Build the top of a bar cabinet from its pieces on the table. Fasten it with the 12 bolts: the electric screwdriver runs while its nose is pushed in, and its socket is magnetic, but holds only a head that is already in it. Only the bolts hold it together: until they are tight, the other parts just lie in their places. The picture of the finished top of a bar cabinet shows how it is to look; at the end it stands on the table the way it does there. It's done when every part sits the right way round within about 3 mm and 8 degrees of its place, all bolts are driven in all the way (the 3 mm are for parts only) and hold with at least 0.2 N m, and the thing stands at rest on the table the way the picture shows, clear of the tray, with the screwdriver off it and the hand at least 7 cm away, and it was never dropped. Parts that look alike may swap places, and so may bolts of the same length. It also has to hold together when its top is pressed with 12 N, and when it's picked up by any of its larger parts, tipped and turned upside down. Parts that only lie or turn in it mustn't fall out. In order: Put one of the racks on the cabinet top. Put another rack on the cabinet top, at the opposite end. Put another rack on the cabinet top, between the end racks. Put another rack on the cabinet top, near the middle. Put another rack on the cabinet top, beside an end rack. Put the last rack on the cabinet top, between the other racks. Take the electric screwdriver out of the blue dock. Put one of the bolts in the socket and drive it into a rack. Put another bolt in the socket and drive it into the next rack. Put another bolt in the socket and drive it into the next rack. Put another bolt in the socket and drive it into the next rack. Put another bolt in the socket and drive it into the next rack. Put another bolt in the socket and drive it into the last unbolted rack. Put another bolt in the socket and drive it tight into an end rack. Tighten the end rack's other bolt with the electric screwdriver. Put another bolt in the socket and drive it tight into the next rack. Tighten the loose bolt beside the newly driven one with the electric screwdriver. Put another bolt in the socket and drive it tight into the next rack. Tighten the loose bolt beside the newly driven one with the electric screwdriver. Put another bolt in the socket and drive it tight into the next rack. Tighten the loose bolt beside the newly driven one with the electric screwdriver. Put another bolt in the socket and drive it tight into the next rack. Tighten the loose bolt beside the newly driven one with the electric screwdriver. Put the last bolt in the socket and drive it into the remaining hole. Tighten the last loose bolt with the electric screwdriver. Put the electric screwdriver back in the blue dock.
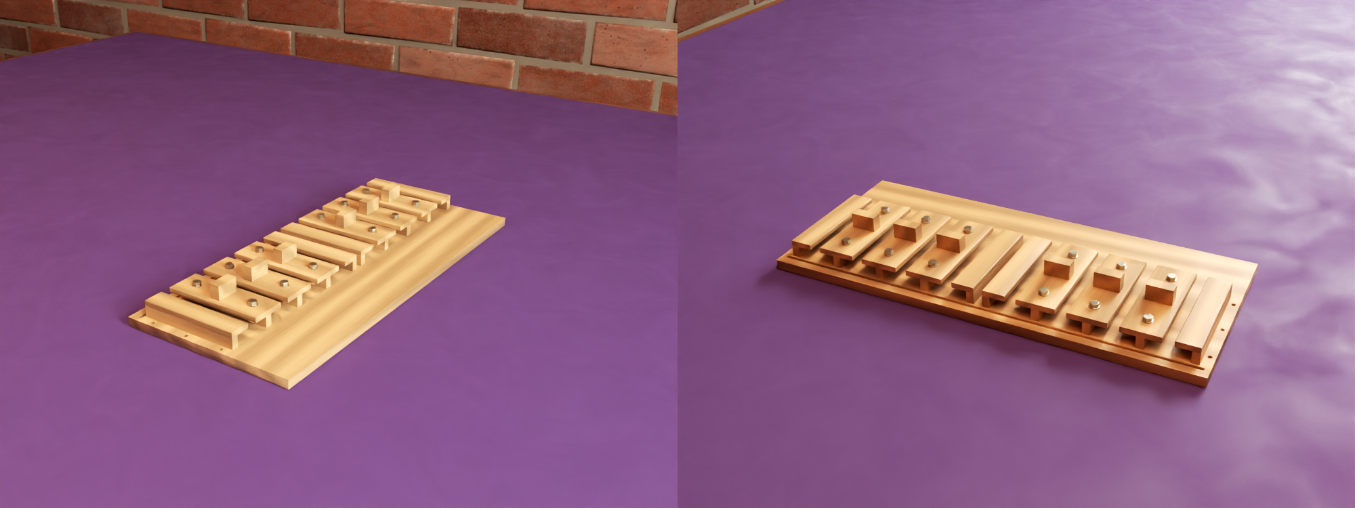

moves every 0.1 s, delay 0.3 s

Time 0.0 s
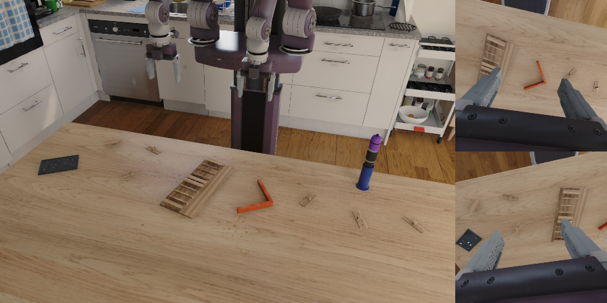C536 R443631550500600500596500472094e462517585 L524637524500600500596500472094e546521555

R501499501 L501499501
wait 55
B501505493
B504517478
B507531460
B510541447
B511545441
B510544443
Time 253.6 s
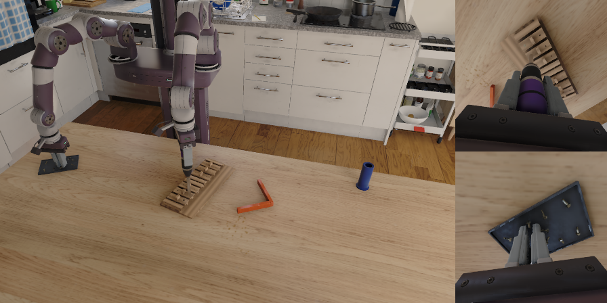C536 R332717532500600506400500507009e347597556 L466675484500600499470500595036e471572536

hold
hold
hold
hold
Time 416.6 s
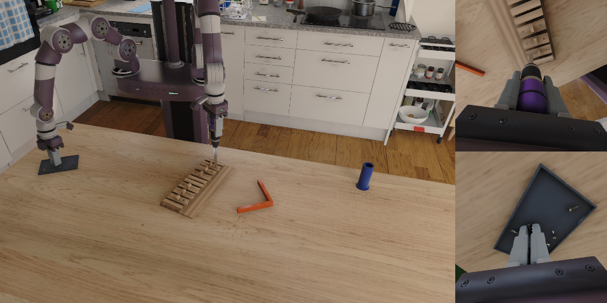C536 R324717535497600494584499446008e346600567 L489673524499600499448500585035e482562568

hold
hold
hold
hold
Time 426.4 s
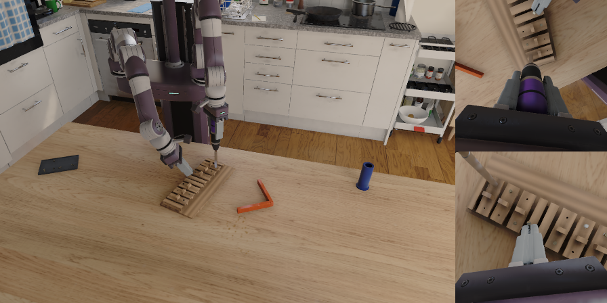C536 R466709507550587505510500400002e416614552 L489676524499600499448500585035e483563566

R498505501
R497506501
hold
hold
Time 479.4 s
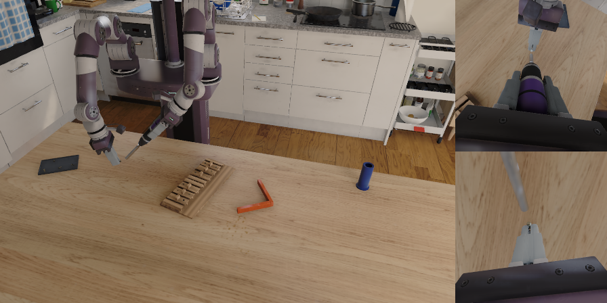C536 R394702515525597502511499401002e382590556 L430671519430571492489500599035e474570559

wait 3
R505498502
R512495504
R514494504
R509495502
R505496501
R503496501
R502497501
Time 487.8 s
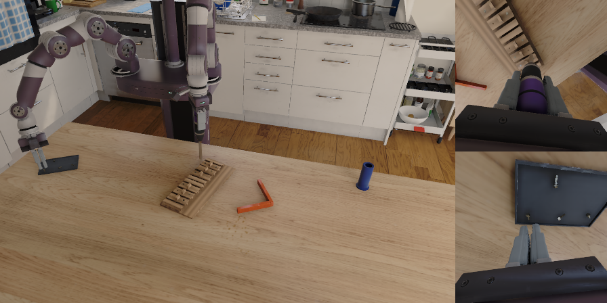C536 R319711521519594471584500554008e340606573 L474667526499600499466500594035e476556571

hold
hold
hold
hold
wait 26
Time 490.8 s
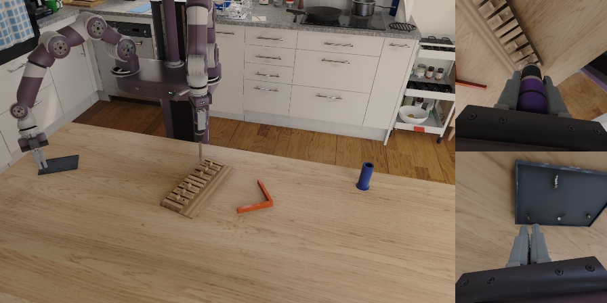C536 R319711521519594471584500554008e340606573 L474667526499600499466500594035e476556571

hold
hold
hold
hold
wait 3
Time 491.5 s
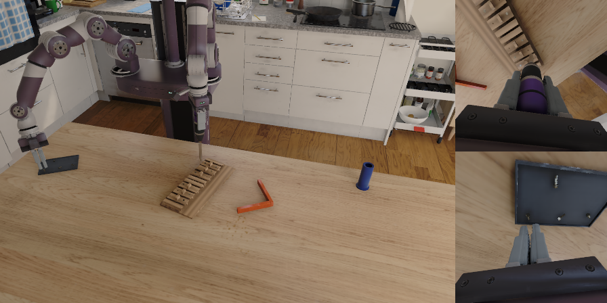C536 R319711521519594471584500554008e340606573 L474667526499600499466500594035e476556571

hold
hold
hold
hold
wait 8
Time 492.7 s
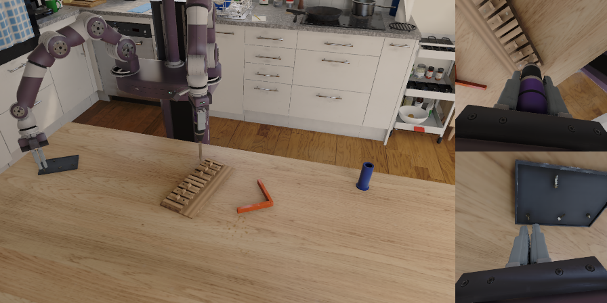C536 R319711521519594471584500554008e340606573 L474667526499600499466500594035e476556571

hold
hold
hold
hold
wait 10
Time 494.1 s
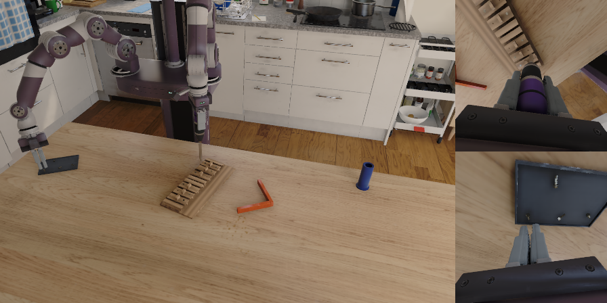C536 R319711521519594471584500554008e340606573 L474667526499600499466500594035e476556571

hold
hold
hold
hold
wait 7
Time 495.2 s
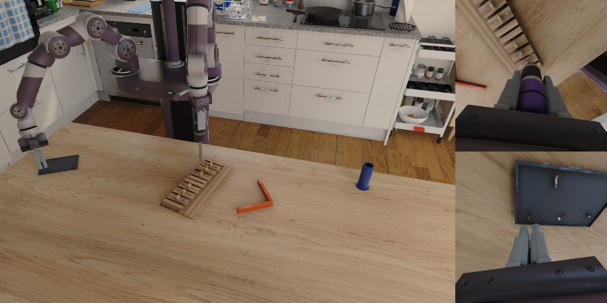C536 R319711521519594471584500554008e340606573 L474667526499600499466500594035e476556571

hold
hold
hold
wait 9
R500500501 L500500500
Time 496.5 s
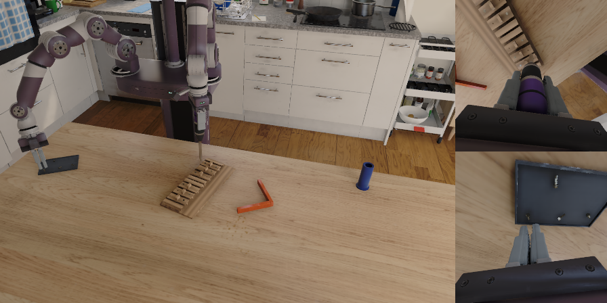C536 R319711521519594471584500554008e340606573 L474667526499600499466500594035e476556571

R500501501499499499500 L500502498
R500502500498499499500 L500505496
R501503500497500499500 L500508495
R501504501497500499500 L500508495
R500504501497499499500 L500506496500500499500
R500504501498499499500 L500503498
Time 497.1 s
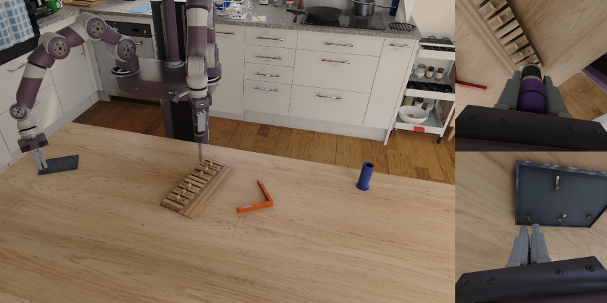C536 R319712521520593470584500555008e339608573 L474669525499600500466500594035e476558568

R500504501499499499500 L500503500
R501503500499500499500 L501502501
R501502500499500499500 L501501501
R501502501 L501500501
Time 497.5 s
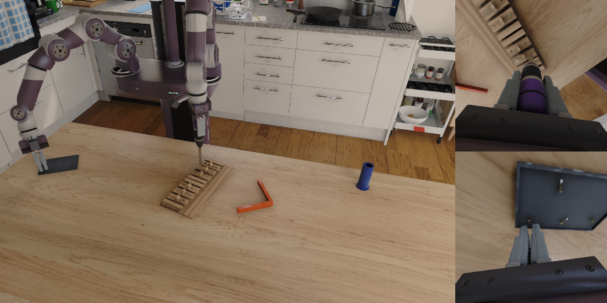C536 R319714521522592467583500555008e338610574 L474673523500600500466500594035e476560565

R501501501 L500500501
R501501501 L500500501
R501501501
hold
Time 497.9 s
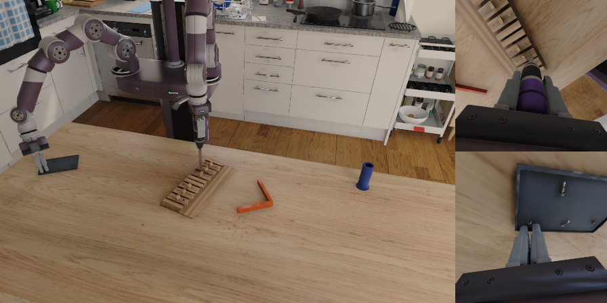C536 R319716521523591467583500556008e338612574 L474674523500600500466500594035e476560564

hold
hold
hold
hold
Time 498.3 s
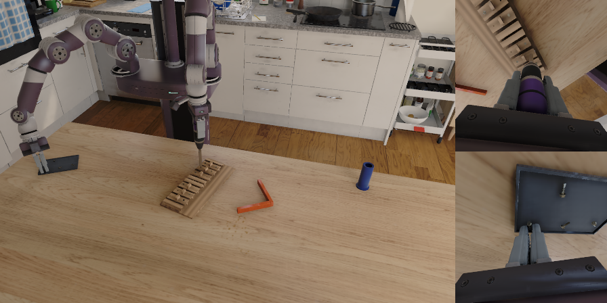C536 R319716521523591466583500556008e338612574 L474674523500600500466500594035e476560564

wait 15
R501499501 L500499501
R501498501 L500500501
L500501500
L501501500
L501501501
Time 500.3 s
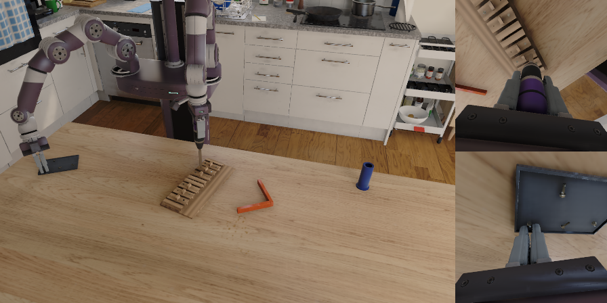C536 R319716521523591467583500556008e338612574 L474674523500600500466500594035e476560564

hold
hold
hold
hold
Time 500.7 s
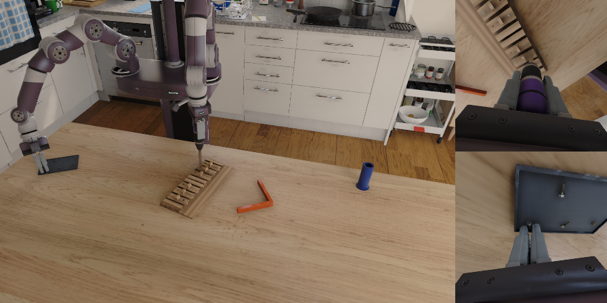C536 R319716521523591467583500556008e338612574 L474675523500600500466500594035e476561563

hold
L500499501
L500497501
L501496500
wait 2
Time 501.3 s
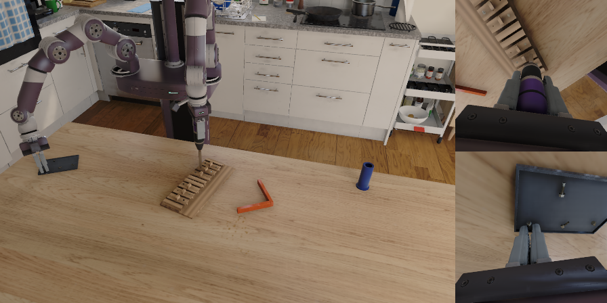C536 R319716521523591467583500556008e338612574 L474675523500600500465500594035e476561563

L500499501
L500500501
hold
L501500501
